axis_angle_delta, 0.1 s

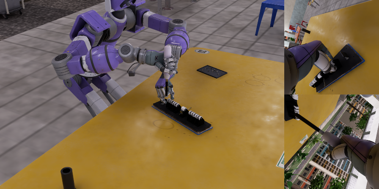R 654 -356 296, 90 -42 -6, 42 91 -6, 0, tips 35 65 102, 20 40 65, 5 40 64, -10 38 58. L 541 -208 60, 37 1 -93, 34 93 15, 17, tips 15 -25 125, 15 -69 126, 7 -44 74, -10 -40 66. Base. Camera 1275 -1522 905, -49 73 -48, 84 54 -3

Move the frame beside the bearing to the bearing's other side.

right position: 0.0 0.0 0.0; rotation: 0.52 0.85 -0.01 0.3; thumb: 0.0 0.1 0.0; index: 0.1 0.6 -0.7; middle: 0.0 0.7 -0.5; ring: 0.0 0.3 -0.3
left position: -0.3 0.0 1.0; gripper: 1.6; thumb: 0.0 0.0 0.0; index: 0.0 0.0 0.0; middle: 0.0 0.0 0.0; ring: 0.0 0.0 0.0
base: 0.0 0.0 0.0
